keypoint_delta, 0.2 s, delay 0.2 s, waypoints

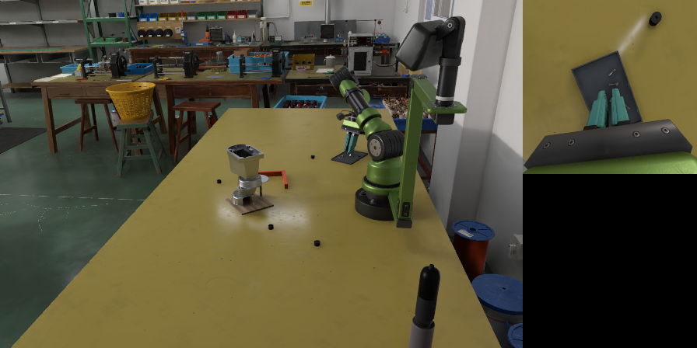R 351 612 1673, -21 96 -17, -63 0 78, 11. Camera 648, -1 39 92, 100 4 0

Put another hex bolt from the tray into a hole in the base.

R501513499498501501499501501
